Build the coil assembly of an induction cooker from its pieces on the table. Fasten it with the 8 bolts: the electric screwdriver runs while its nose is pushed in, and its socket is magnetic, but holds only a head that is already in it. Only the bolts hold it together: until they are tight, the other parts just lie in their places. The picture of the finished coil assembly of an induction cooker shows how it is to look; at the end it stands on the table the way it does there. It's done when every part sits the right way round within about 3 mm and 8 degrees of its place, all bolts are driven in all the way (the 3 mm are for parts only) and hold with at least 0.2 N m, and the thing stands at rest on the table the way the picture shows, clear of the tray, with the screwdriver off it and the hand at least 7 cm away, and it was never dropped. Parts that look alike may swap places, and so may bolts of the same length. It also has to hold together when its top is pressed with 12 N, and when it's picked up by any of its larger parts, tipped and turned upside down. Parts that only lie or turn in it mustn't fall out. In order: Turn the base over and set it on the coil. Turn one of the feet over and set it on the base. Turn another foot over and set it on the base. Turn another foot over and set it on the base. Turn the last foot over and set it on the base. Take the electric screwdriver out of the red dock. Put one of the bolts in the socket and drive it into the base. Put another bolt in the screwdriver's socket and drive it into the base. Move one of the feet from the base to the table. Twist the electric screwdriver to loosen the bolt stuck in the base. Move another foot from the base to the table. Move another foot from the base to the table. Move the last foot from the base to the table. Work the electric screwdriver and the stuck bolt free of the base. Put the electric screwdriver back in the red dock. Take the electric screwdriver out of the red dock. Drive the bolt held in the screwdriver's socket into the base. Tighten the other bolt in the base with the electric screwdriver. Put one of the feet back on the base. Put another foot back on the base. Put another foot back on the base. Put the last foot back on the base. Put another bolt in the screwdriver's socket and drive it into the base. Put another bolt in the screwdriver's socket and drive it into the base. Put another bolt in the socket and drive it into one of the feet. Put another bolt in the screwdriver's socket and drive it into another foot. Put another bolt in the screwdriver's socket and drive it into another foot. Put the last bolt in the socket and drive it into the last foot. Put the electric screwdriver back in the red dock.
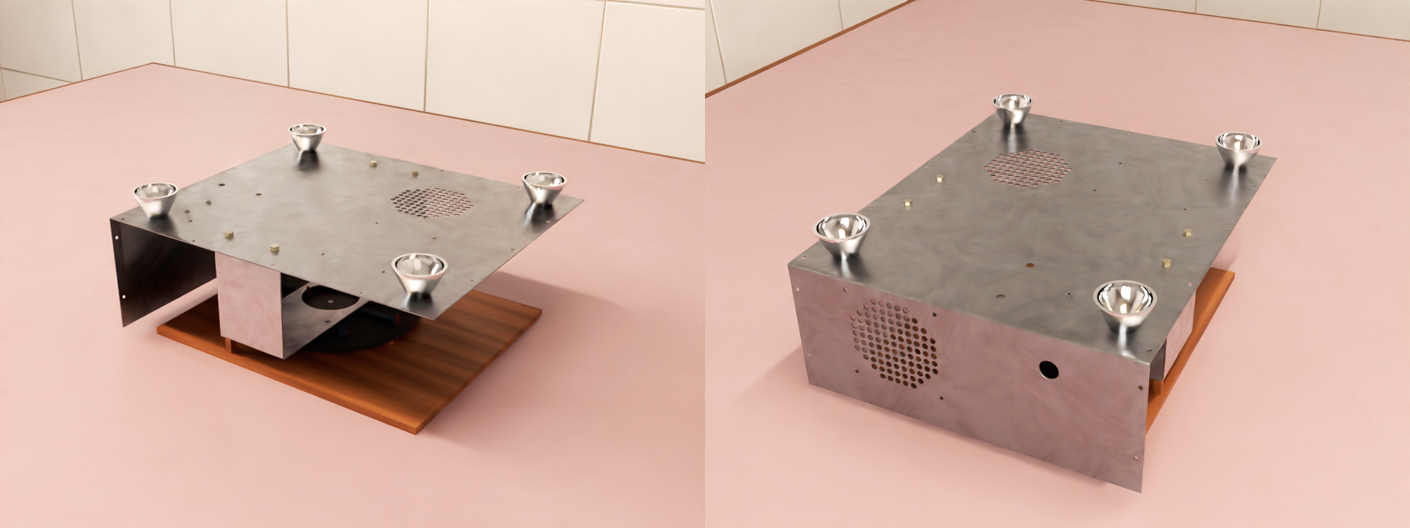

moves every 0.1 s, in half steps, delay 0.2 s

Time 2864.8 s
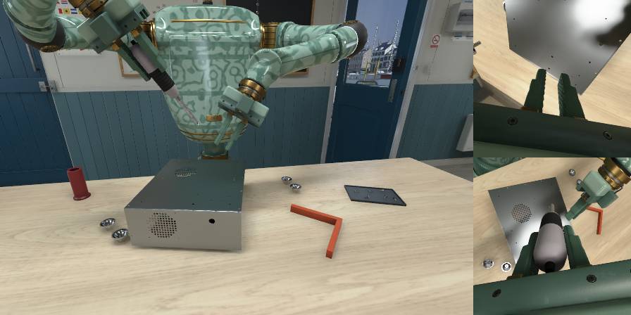C521 R463499370550576542587456478031e386476398 L491540374448577464584553491018e582481427

R534498498525510480500 L488472491477504523500
R528500500520508483500 L491476493482504520500
R520500502514504489500 L495484499489502513500
R513500502509502495500 L497490499492500507500
R505500501503502498500
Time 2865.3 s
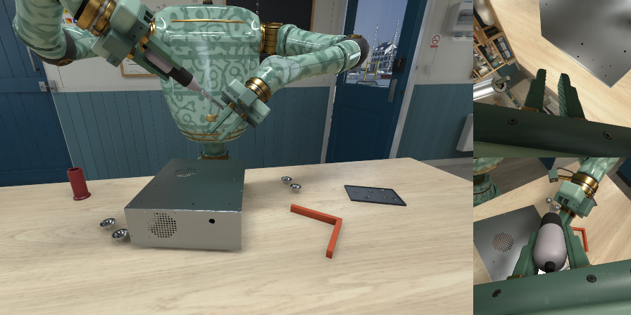C521 R471499369564556552577449460031e392483397 L489533371433558454572565477018e587487432

hold
hold
hold
hold
hold
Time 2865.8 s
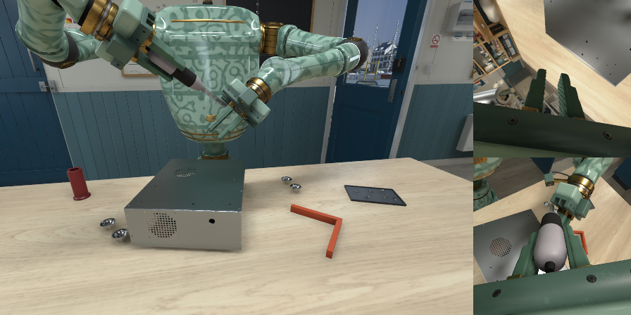C521 R472500369565556552576449460031e392484397 L488533371433557453572565476018e587488433

hold
hold
hold
hold
hold
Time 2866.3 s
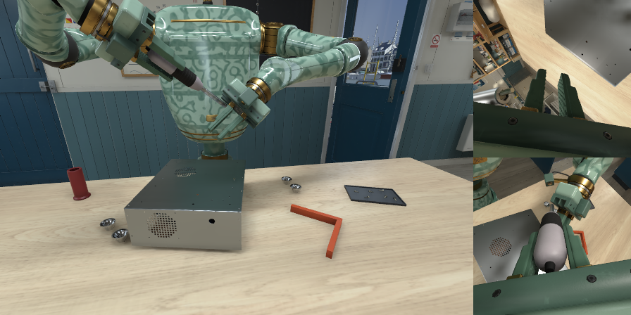C521 R472500369565556552576449460031e392484397 L488533371433557453572565476018e587488433

hold
hold
hold
hold
hold
hold
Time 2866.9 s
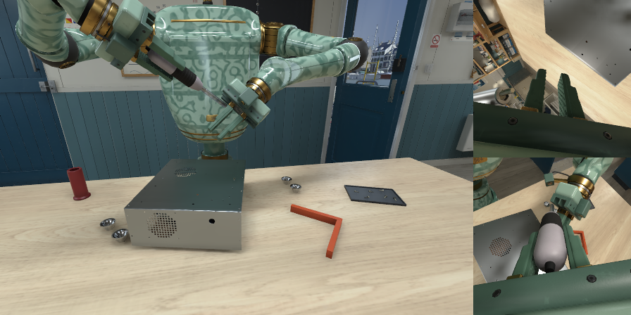C521 R472500369565556552576449460031e392484397 L488533371433557453572565476018e587488433

hold
hold
hold
hold
hold
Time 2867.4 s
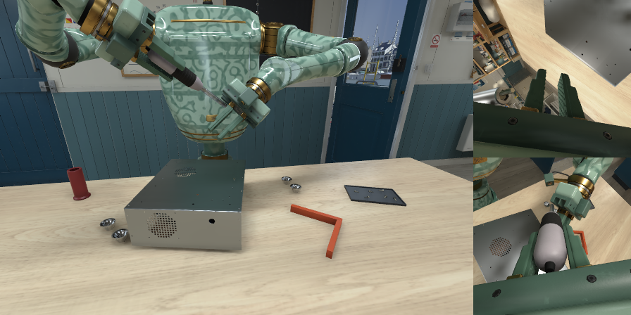C521 R472500369565556552576449460031e392484397 L488533371433557453572565476018e587488433

hold
hold
hold
hold
hold
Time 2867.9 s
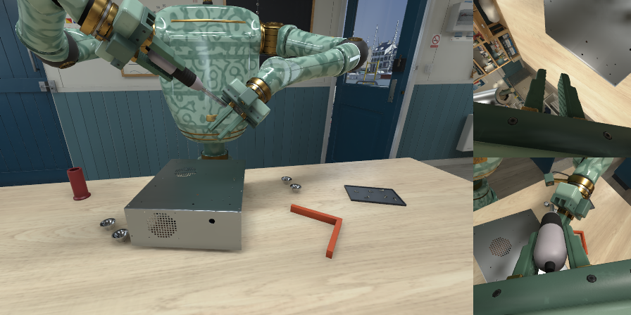C521 R472500369565556552576449460031e392484397 L488533371433557453572565476018e587488433

hold
hold
hold
hold
hold
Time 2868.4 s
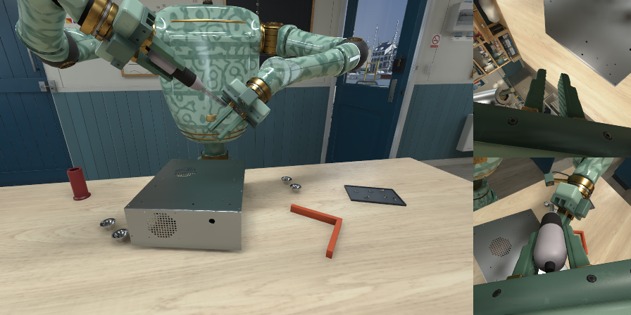C521 R472500369565556552576449460031e392484397 L488533371433557453572565476018e587488433

hold
hold
hold
hold
hold
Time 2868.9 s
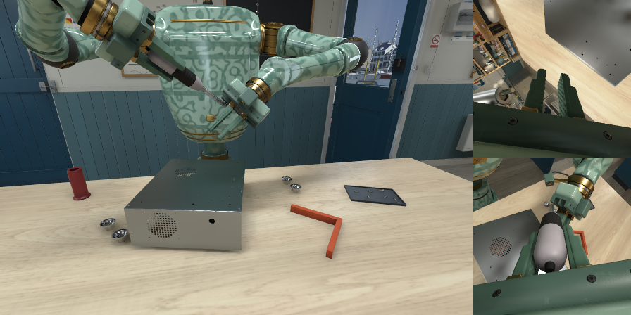C521 R472500369565556552576449460031e392484397 L488533371433557453572565476018e587488433

hold
hold
hold
hold
hold
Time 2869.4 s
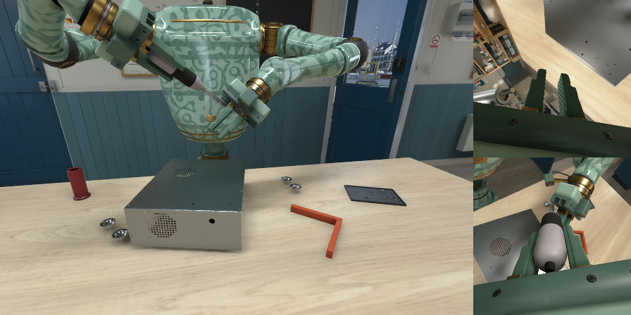C521 R472500369565556552576449460031e392484397 L488533371433557453572565476018e587488433

hold
hold
hold
hold
hold
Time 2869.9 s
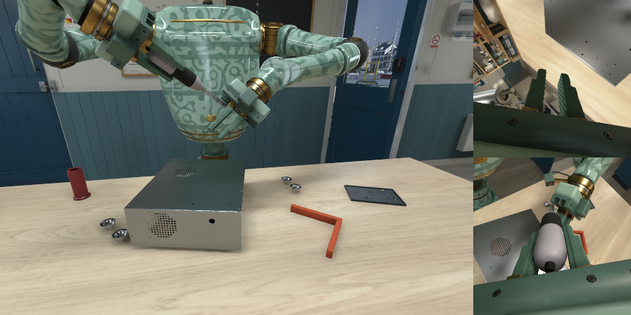C521 R472500369565556552576449460031e392484397 L488533371433557453572565476018e587488433

hold
hold
hold
hold
hold
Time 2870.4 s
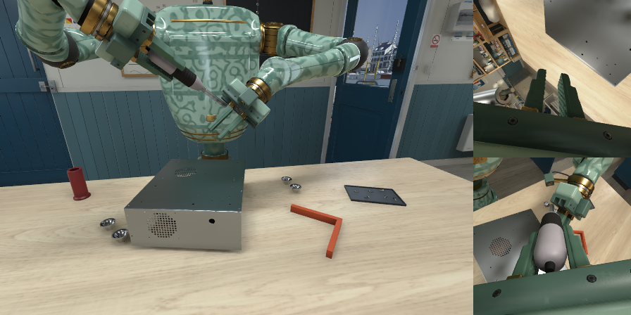C521 R472500369565556552576449460031e392484397 L488533371433557453572565476018e587488433

R499498503501500497500
R499498503494494494500
R500496500486486488500
R500496500481482484500
R500498500478480483500
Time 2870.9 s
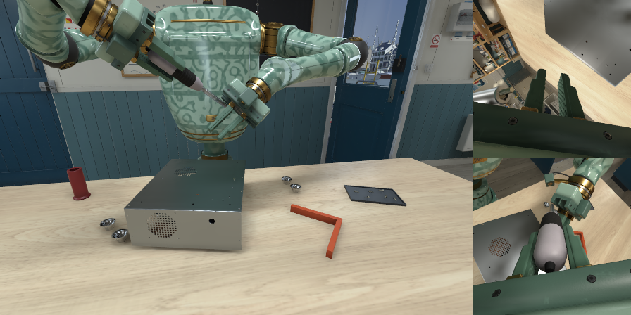C521 R472500369565556552576446464031e392484397 L488533371433557453572565476018e587488433

R500498500478480483500
R503496501478480483500
R503496501478480483500
R501498502478482483500
R501498502478482483500
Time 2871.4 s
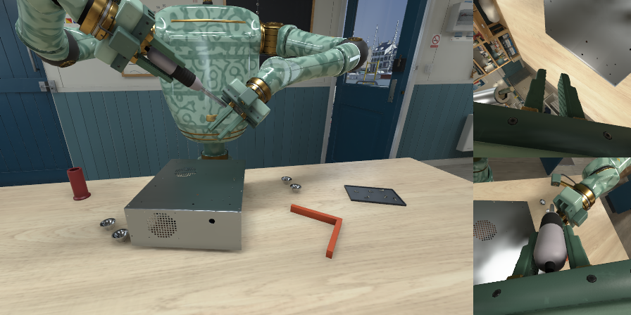C521 R472499369564556553569427494031e393483396 L488533371433557453572565476018e587488433

R501496502478482483500
R501496502478480483500
R501496502479480485500
R501496502479482485500
R499494503478482483500
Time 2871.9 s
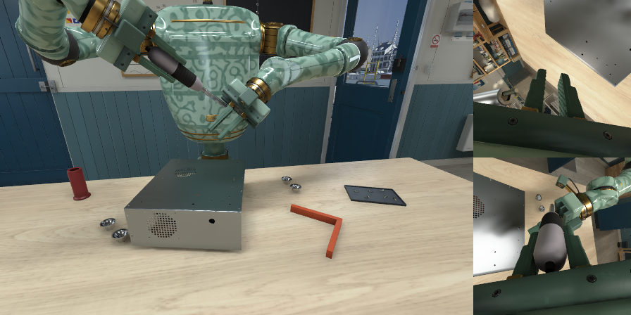C521 R473499369563557553555419522031e394482396 L488533371433557453572565476018e587488433

R499496503480480482500
R499496503480480482500
R501496502478480483500
R500496500479482485500
R501496502479482485500
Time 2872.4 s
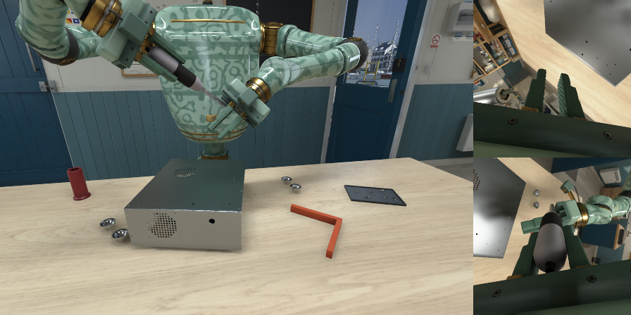C521 R473499369563557552536419546031e393482396 L488533371433557453572565476018e587488433

R501496502478480483500
R499496503478480483500
R501496502478482483500
R501496502478482483500
R501496502481480484500
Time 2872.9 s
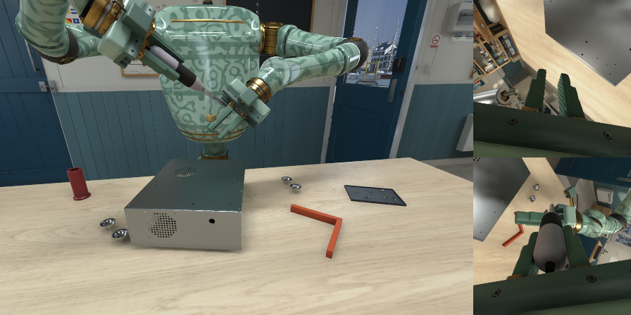C521 R473498369563559551511428569031e393481396 L488533371433557453572565476018e587488433

R501496502486486488500
hold
hold
R498498501
hold
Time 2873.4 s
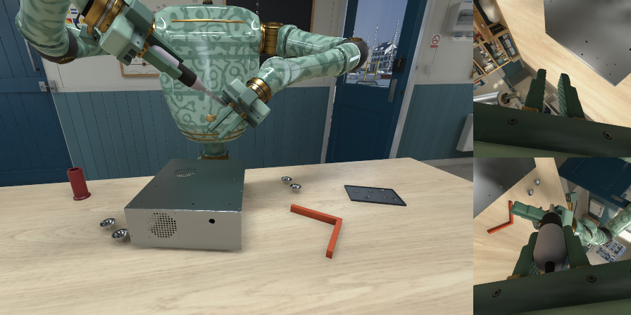C521 R473498369563559551498436577031e393481396 L488533371433557453572565476018e587488433

hold
hold
hold
hold
hold
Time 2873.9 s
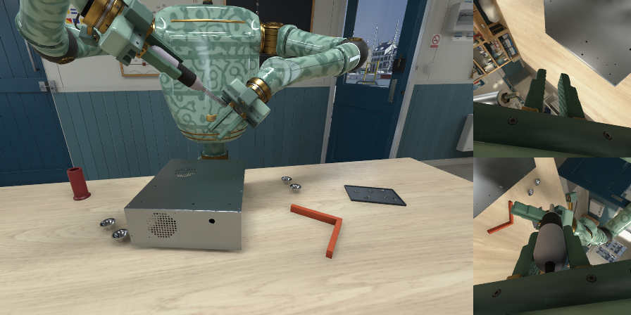C521 R473498369563559551498436577031e393481396 L488533371433557453572565476018e587488433

hold
hold
hold
hold
hold
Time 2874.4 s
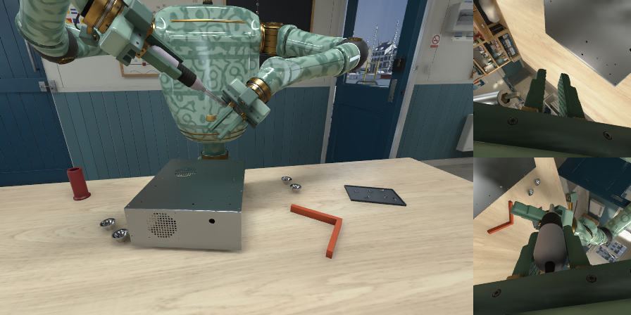C521 R473498369563559551498436577031e393481396 L488533371433557453572565476018e587488433

hold
hold
hold
hold
hold
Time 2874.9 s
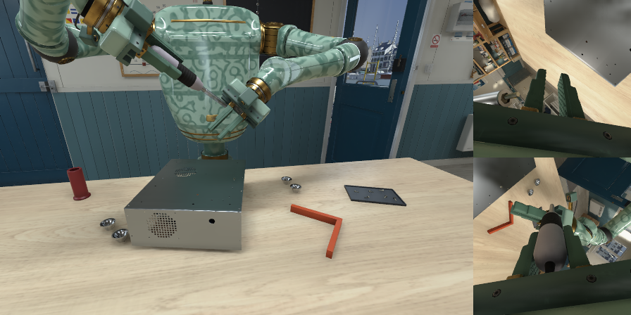C521 R473498369563559551498436577031e393481396 L488533371433557453572565476018e587488433

hold
hold
hold
hold
hold
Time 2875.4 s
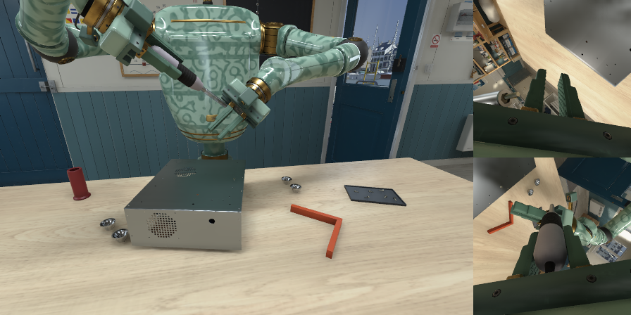C521 R473498369563559551498436577031e393481396 L488533371433557453572565476018e587488433

hold
hold
hold
hold
hold
